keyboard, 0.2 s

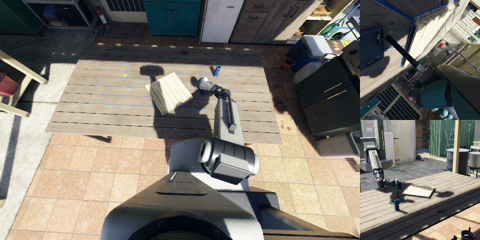R 171 748 640, -12 5 99, -97 18 -13, 0, tips 35 65 102, 18 32 74, 5 29 74, -8 26 68, -19 28 68. Base. Camera 884, 0 93 36, 100 0 0

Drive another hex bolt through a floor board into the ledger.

> d1 thumb 0 2 0
